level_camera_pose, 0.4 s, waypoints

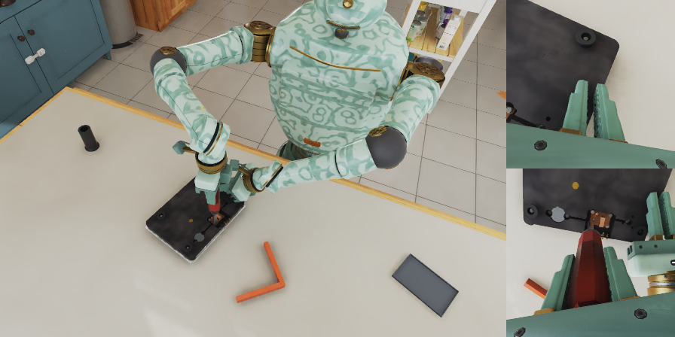R -69 734 507, -1 100 0, 22 0 98, 30. L -60 865 627, -71 63 30, 39 0 92, 9. Base. Camera 1671, 3 78 63, 100 -4 0
R483684377499600500522500598030 L485716407429563530539500592009 B500500500

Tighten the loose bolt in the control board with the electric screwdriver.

R483680377500600500523500597020 L485717407429564530539500592009
